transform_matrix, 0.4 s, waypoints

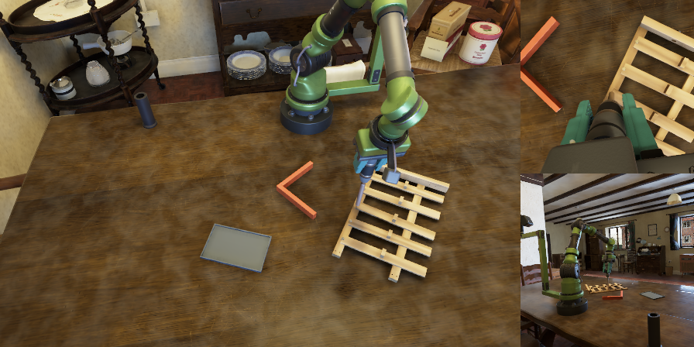R 371 48 918, -30 0 -95, 0 100 0, 34. Camera 884 -242 1508, -66 6 -74, 14 99 -4
matrix: -0.953 0.004 -0.304 0.371 0.005 1.000 -0.003 0.048 0.304 -0.004 -0.953 0.918; gripper: 0.034

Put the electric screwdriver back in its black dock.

matrix: -0.932 -0.210 -0.296 0.371 -0.199 0.978 -0.068 0.047 0.303 -0.004 -0.953 0.916; gripper: 0.000
